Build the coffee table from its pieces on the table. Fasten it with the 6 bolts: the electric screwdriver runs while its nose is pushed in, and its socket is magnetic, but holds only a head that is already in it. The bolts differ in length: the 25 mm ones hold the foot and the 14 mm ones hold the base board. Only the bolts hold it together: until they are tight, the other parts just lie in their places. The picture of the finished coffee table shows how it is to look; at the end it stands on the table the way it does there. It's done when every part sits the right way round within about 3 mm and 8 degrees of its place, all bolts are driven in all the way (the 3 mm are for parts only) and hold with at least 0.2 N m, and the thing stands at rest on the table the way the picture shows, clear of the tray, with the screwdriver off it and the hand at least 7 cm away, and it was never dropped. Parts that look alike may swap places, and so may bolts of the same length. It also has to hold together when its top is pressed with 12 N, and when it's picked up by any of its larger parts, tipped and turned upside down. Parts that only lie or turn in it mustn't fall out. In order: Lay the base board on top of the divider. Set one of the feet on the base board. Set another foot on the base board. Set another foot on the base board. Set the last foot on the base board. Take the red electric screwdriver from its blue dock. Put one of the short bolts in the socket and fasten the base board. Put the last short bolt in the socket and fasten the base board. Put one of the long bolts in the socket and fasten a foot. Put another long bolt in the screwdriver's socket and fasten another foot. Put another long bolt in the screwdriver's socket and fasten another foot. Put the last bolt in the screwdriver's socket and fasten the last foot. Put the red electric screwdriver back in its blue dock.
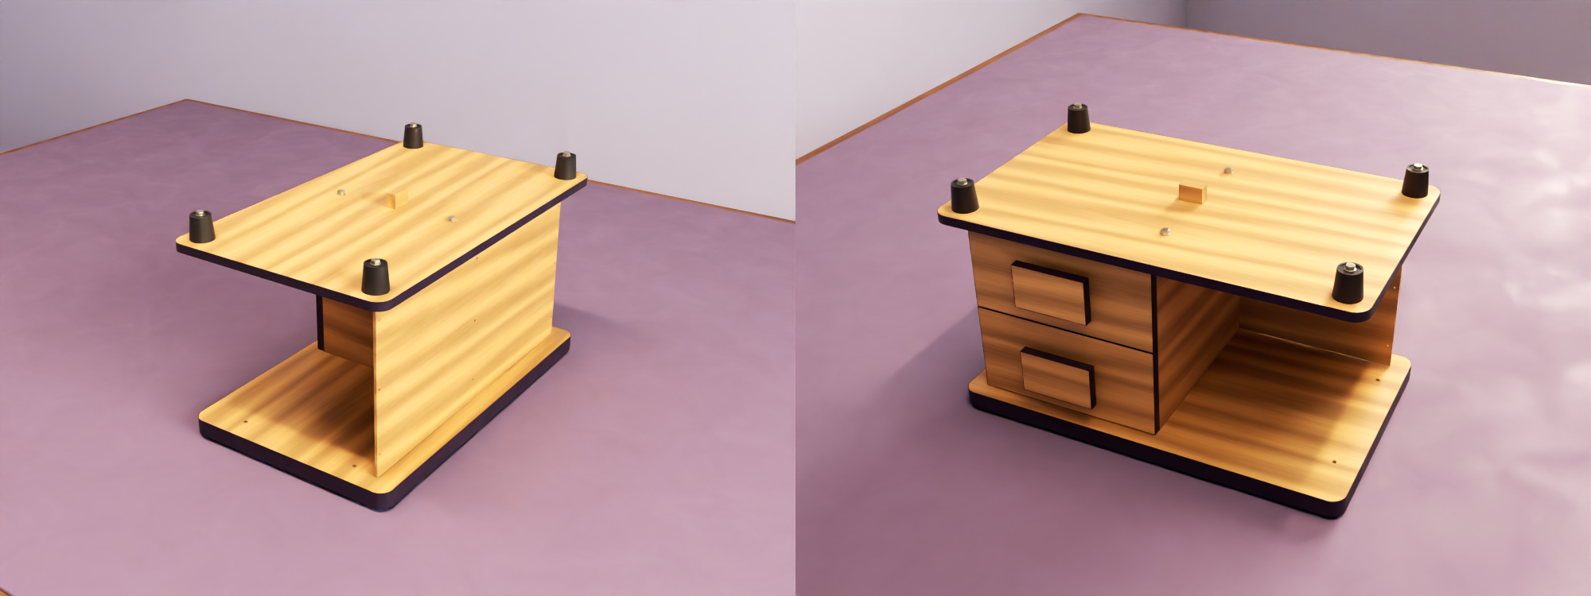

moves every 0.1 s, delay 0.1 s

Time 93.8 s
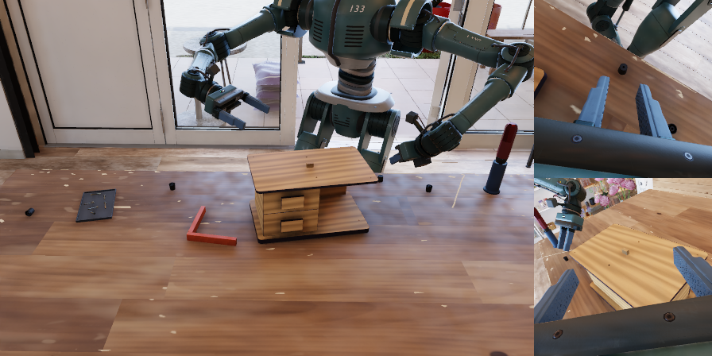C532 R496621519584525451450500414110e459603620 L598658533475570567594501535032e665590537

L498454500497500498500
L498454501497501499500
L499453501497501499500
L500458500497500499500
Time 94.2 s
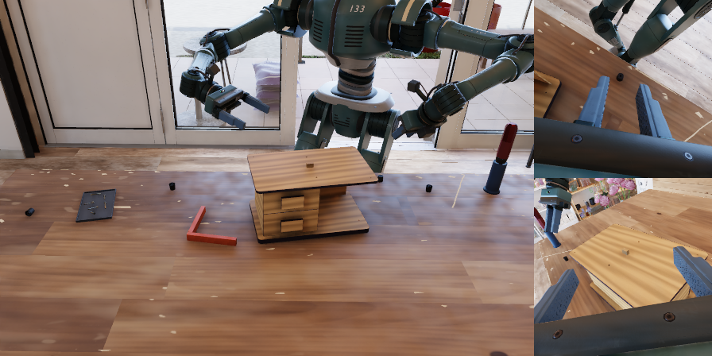C532 R496622519584525451450500414110e459603620 L597638533477574563594501534032e670585541

L501466499497500499500
L501476499498500499500
L500484500
L500492500
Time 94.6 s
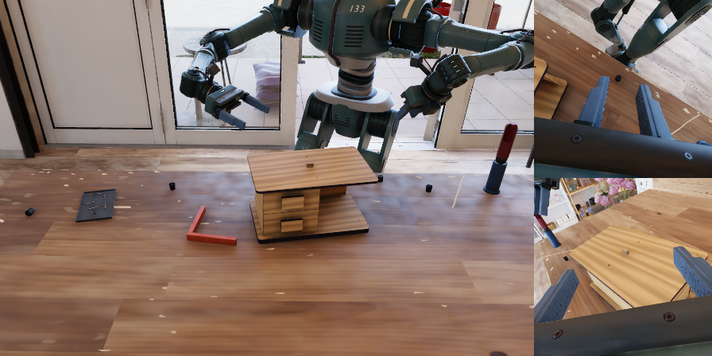C532 R496622519584525451450500414110e459603620 L597624533478577560594501534032e671582542

L500497500
hold
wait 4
B499498507
B496495522
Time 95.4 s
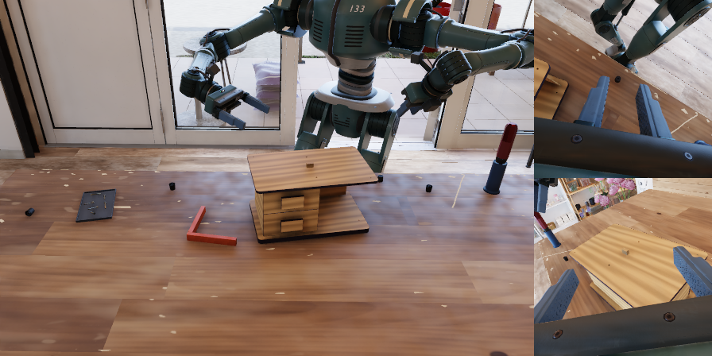C532 R496621519584525451450500414110e459603620 L597623533478577560594500534032e671582542

B493491538
B491489544
B493490537
B496495520
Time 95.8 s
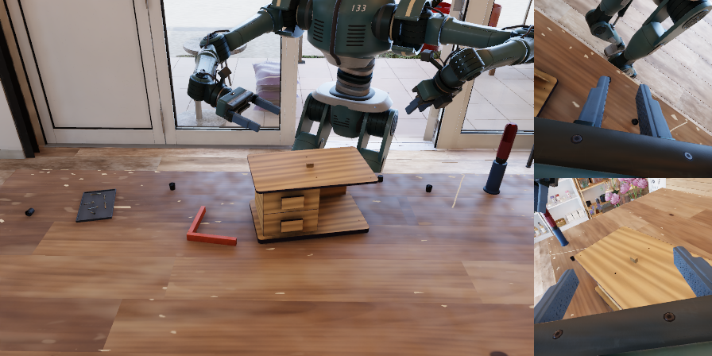C532 R506621516588525459458500409110e460603614 L606623539472577558590500543032e679582555

B500498512
B502499519
B503497537
B503495552
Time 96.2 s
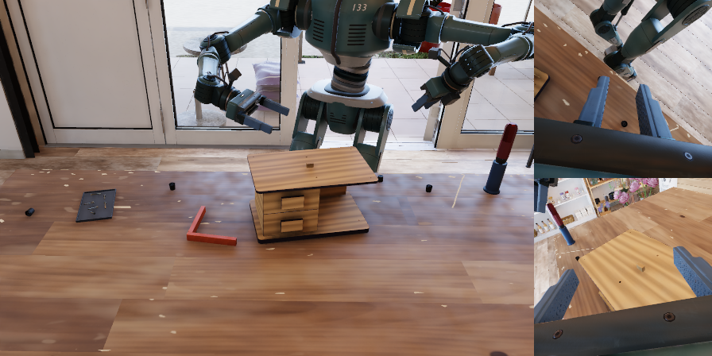C532 R513622514590525464463500407110e460603608 L611623542469577556588500548032e683582563

B504494563
B505493569
B505493570
B504494565
